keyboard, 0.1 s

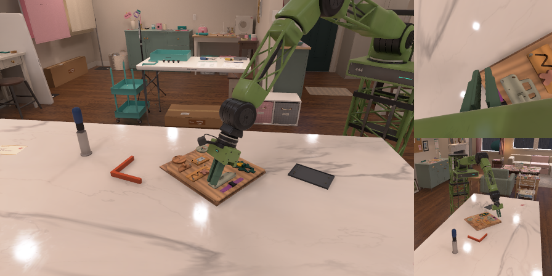R 14 526 702, -34 89 -30, -48 11 87, 10. Base. Camera 593, 0 45 89, 100 0 0

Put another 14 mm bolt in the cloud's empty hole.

> d14 f1 w7 k2 e4
